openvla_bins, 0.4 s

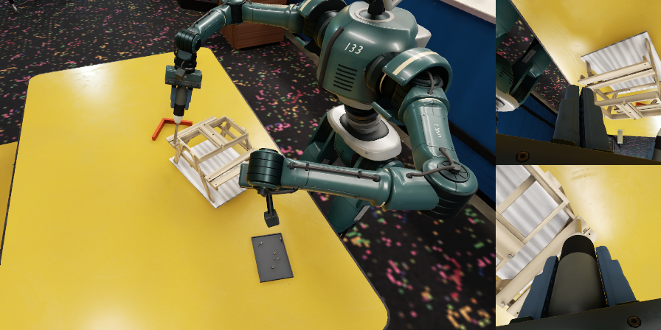R -226 -201 1101, -23 82 53, -95 -7 -30, 36. L 47 45 780, 8 17 98, -99 -11 10, 2. Base. Camera 885, 0 -71 -70

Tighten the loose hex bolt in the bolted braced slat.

136 123 133 117 119 138 0 128 128 128 128 128 128 0 128 128 128
